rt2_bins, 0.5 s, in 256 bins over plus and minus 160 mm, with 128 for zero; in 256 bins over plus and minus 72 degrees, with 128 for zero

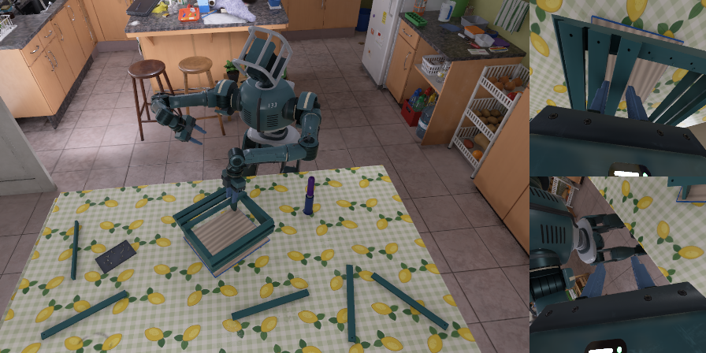R 357 -207 317, -47 46 -76, 84 -3 -54, 46. L 555 12 189, 18 -11 -98, 54 84 0, 30. Base. Camera 1456 482 1283, -68 -24 -70, -31 95 -2

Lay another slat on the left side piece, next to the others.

0 128 128 128 128 128 128 148 129 128 131 128 128 128 238 128 128 128
